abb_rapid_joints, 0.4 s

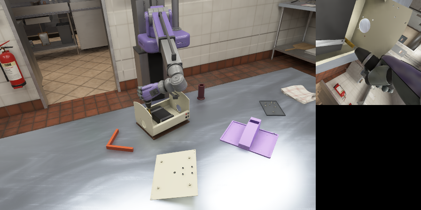R joints 13 75 209 -66 -104 16, 555 -304 164, -92 -33 -20, 37 -89 -26, 0, tips 37 65 102, 19 31 75, 5 29 74, -8 26 68, -19 28 64. Torso joints 692. Base. Camera 1535 -523 711, -81 26 -53, 34 94 -6
MoveAbsJ [12.7,74.5,208.9,-65.9,-103.7,16.2], vmax, fine, tool0;
g_MoveTo 0.0;
Set_thumb [36.7,65.2,102.1];
Set_index [19.0,31.1,75.2];
Set_middle [5.1,28.6,74.1];
Set_ring [-8.4,26.0,68.4];
Set_little [-19.2,28.2,64.3];
Set_torso [691.8];
Set_base [0.0,0.0,0.0];

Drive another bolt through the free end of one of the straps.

MoveAbsJ [12.6,74.3,210.7,-66.3,-104.0,16.0], vmax, fine, tool0;
Set_thumb [34.1,75.1,95.4];
Set_index [19.1,30.1,52.2];
Set_middle [5.6,28.9,72.5];
Set_ring [-8.4,29.0,53.3];
Set_little [-17.2,29.1,64.3];
Set_base [0.2,0.0,0.0];
